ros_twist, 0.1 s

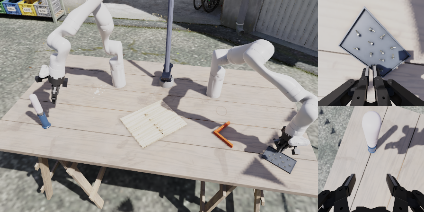R 480 -535 210, 13 -29 -95, -94 -34 -2, 70. L 497 666 45, -9 -2 -100, 16 -99 0, 8. Camera 1323 159 1017, -72 -12 -68, -16 99 0

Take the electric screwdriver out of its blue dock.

right_twist: {linear: {x: 0.015, y: -0.036, z: 0.004}, angular: {x: -0.09, y: 0.01, z: 0.06}}
right_gripper: {position: 0.070}
left_twist: {linear: {x: 0.000, y: 0.000, z: 0.000}, angular: {x: 0.00, y: 0.00, z: 0.00}}
left_gripper: {position: 0.009}
